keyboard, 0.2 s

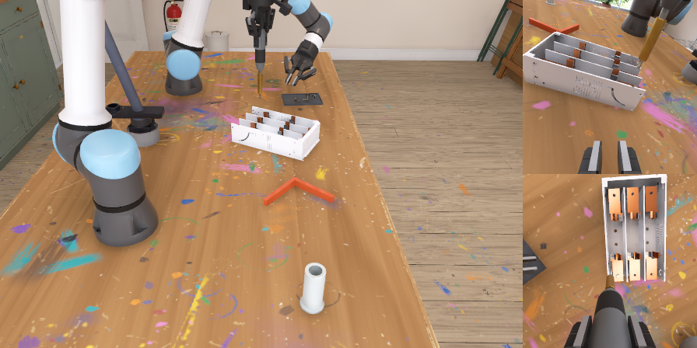R -1 377 1277, -1 100 2, -51 2 -86, 32. L 112 562 1423, -44 51 -74, -90 -27 35, 14. Camera 1437, 0 56 83, 100 0 0

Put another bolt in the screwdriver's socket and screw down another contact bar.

R> a25 f8 s24 x10 L> d7 f3 w10 i12 q7 j3
